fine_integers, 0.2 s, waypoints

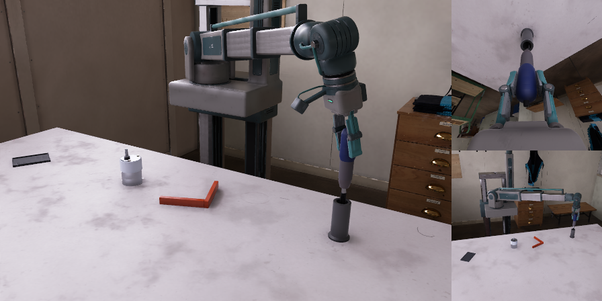R 533 707 217, -17 16 -97, -64 -77 -2, 34. Base. Camera 1387 972 515, -78 -53 -34, -56 83 0
53285,70692,21713,-28501,10198,3294,3401,0,0,0

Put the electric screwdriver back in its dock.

53285,70692,19412,-28489,10189,3282,0,0,-1,0
